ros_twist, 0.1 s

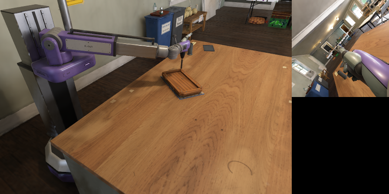R 572 630 242, -65 76 -2, 76 65 -2, 0, tips 64 96 80, 21 34 72, 5 33 74, -11 32 74, -28 43 77. Base. Camera 1123 -618 698, -47 67 -58, 83 56 -2

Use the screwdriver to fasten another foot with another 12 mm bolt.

twist: {linear: {x: 0.000, y: 0.000, z: 0.000}, angular: {x: 0.00, y: 0.00, z: 0.00}}
gripper: {position: 0.000}
thumb: {thumb_x: 0.000, thumb_y: 0.000, thumb_z: 0.000}
index: {index_x: 0.000, index_y: 0.000, index_z: 0.000}
middle: {middle_x: 0.000, middle_y: 0.000, middle_z: 0.000}
ring: {ring_x: 0.000, ring_y: 0.000, ring_z: 0.000}
little: {little_x: 0.000, little_y: 0.000, little_z: 0.000}
cmd_vel: {linear: {x: 0.000, y: 0.000}, angular: {z: 0.00}}
